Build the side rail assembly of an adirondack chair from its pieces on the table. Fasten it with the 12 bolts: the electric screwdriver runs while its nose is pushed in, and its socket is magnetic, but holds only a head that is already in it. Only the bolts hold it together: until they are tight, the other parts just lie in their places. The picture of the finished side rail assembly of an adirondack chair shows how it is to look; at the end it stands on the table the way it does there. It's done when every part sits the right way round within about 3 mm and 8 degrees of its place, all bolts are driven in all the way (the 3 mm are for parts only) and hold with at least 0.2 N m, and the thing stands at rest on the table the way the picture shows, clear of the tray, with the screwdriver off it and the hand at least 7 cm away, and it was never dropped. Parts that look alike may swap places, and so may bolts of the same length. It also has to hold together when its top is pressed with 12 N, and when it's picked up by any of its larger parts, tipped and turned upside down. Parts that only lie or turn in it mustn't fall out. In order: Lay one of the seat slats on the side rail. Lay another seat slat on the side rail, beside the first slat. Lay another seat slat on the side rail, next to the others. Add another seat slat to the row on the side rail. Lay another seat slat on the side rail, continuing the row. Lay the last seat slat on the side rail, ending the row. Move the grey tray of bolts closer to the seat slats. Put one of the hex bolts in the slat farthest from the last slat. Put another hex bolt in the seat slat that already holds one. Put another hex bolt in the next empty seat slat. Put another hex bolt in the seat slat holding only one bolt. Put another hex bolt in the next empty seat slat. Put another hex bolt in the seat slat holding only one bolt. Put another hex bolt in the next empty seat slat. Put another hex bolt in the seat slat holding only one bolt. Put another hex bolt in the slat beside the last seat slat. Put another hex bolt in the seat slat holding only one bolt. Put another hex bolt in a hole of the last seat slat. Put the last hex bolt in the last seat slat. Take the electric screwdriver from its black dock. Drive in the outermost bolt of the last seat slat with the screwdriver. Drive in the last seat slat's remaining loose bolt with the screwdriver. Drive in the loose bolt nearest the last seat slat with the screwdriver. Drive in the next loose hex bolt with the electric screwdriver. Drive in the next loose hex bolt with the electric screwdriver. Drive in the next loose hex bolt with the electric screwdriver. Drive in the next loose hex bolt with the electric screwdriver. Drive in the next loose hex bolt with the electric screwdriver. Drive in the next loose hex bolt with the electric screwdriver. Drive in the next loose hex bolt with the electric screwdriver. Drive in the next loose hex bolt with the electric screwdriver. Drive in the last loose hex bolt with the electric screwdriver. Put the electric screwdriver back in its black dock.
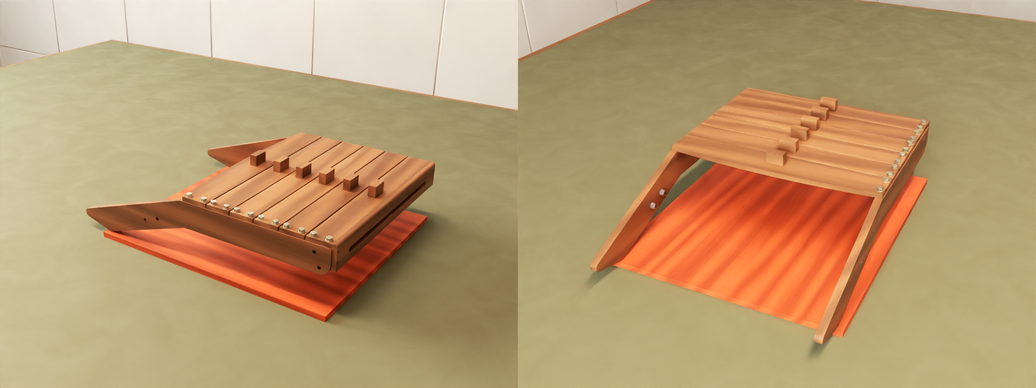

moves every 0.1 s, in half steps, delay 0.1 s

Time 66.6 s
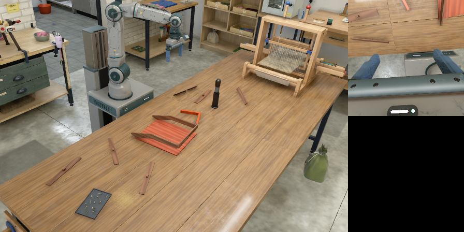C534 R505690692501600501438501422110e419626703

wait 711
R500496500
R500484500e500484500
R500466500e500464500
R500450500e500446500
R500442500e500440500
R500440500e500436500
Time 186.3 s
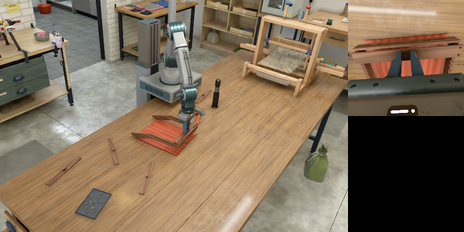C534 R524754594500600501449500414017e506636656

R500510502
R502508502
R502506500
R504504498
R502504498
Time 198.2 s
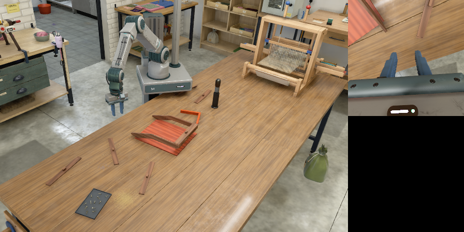C534 R425737607500600500415500447036e448637680

R489498505 B473503407
R498500502 B473503410
R504500498 B473503411
R506500497 B473503412
R504500496 B474503413
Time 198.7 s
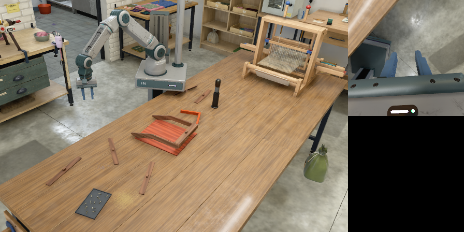C534 R378737646500600500403500478036e424637707

R506498497 B475502416
R509498493500498502500 B476502419
R511500487 B476502422
R511500489500498500500 B477502424
R511500487500496500500 B479502429
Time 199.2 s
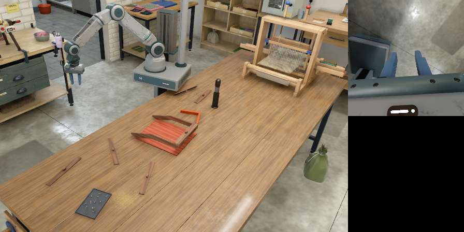C534 R349736694499600500400499508036e410637742

R514500483500496500500 B481502435
R515500475500496500500 B483502440
R515500475500496500500e500500496 B484502446
R515500473500494500500 B486502451
R515500473500494500500 B487501458
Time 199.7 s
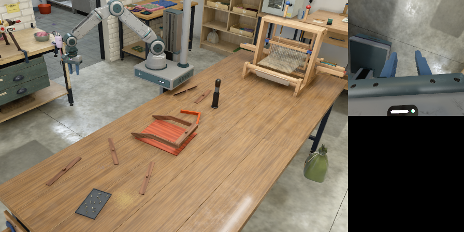C534 R341737725499600500403499525036e408636763

R515500469500494500500 B490501465
R516500465500494500500 B492501471
R515500467500494500500 B494501477
R513500469500494500500 B495501483
R513500469500494500500 B498501491
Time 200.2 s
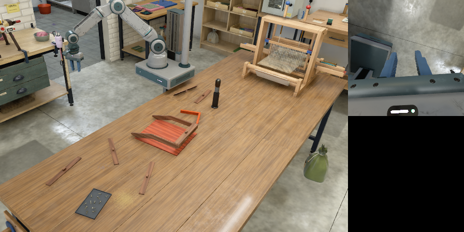C534 R340737734499600500404499529036e409636770

R516500465500492500500 B502501496
R513500467 B508501499
R510500477500496500500 B516501498
B525501497
R498502500 B534501493
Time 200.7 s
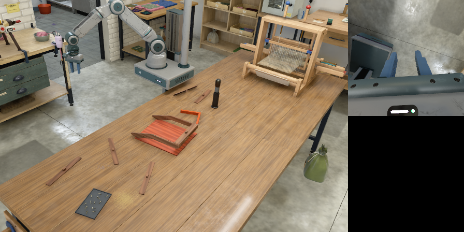C534 R341736722499600500403499524036e407636763

R493502507 B542500491
R493500509500502500500 B549500490
R495500508 B555499490
B561499491
B566499492
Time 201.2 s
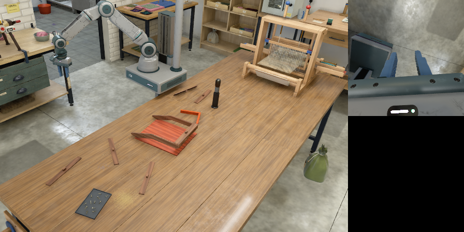C534 R325736708499600500403499525036e394636750

R500502496 B571499494
B574498494
R500500496 B576498494
B576498496
R503500494500498500500 B577498499
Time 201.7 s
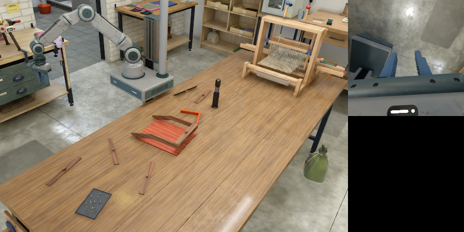C534 R300736682499600500403499526036e370636724

R503500492 B576498499
R503500492500498500500 B575499500
R503500494 B571499502
R505498494500498500500 B568499502
B563499502
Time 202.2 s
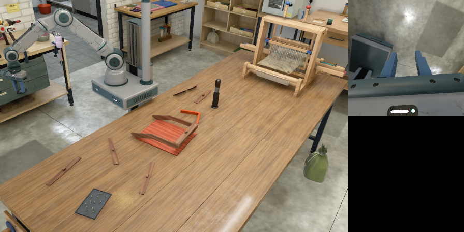C534 R275737654499600500403499525036e344636696

B558499502
B551499502
R502500500 B544499502
B536499502
B529499502
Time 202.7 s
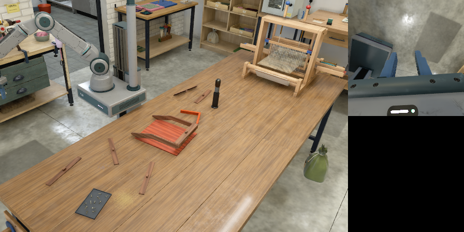C534 R257737634499600500403499525036e325636676

B520499502
B512499502
R502498500 B504499502
R502498498 B501499505
R505500492500498500500 B501499510
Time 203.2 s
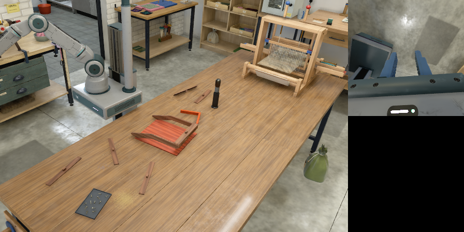C534 R253737627499600500403499524036e319636668

R508500483500496500500 B503499518
R513500471500494500500 B504499526
R518498466500494500500 B505499535
R522500464500492500500 B506500541
R522500466500492500500 B508500548
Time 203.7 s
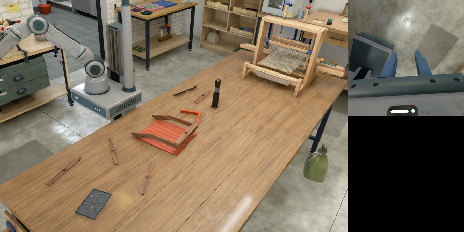C534 R262736607499600500401499510036e322636657

R521500468500494500500 B509500554
R521500472500494500500 B509500561
R523500472500494500500 B510500567
R525500474500494500500 B511500572
R522500478500494500500 B512500577
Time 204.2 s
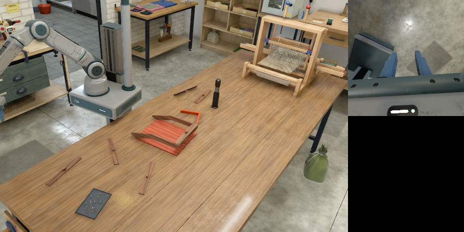C534 R287736571500600500401499484036e330636635

R522500482500494500500 B512500582
R522498484500494500500 B513500586
R521500486500496500500 B514501590
R519500488500496500500 B514501593
R519500490 B514501595
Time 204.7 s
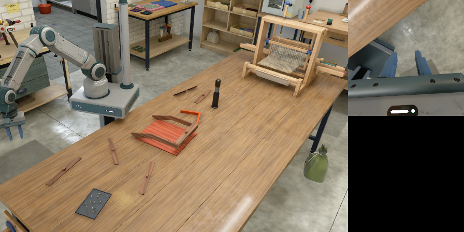C534 R329737538500600500412500453036e349636613

R515498493500498500500 B515501596
R508500497500498500500 B515501597
R506500499 B515501598
R506500501 B515501598
B515501596
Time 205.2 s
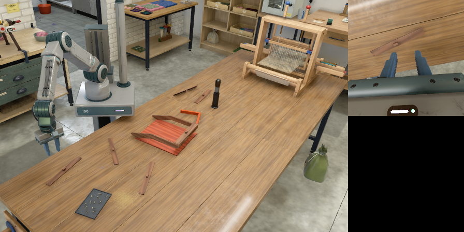C534 R380736519500600500432500427036e374636596

R498500500 B515501595
R496500500 B514501593
R492498501 B514501591
R488500499500502500500 B513501587
R484500498 B513501583
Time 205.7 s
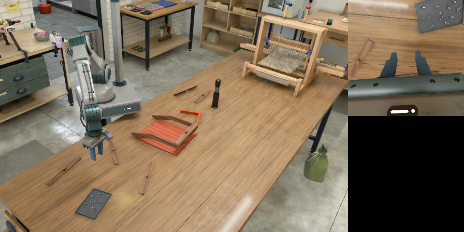C534 R429736516500600500457500410036e401636588

R482500496500504500500 B512501579
R479500494500504500500 B512501574
R477498492500506500500 B511501568
R475500491500506500500 B510500562
R473500489500506500500 B509500556
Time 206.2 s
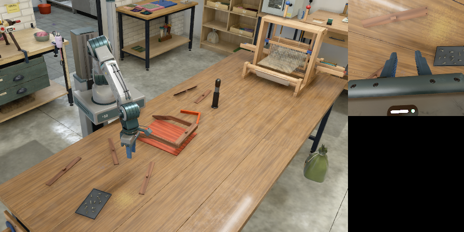C534 R461736522500600500475500403036e418636587

R469500487500506500500 B508500550
R469500485500506500500 B507500543
R469500485500506500500 B506500536
R468500483500506500500 B505500529
R466500480500506500500 B503500521
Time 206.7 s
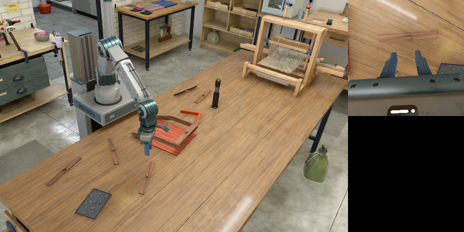C534 R479736527500600500485500401036e432636589

R466500480500506500500 B502500514
R464498480500508500500
R464500480500508500500
R470500483500506500500
R479500490500504500500
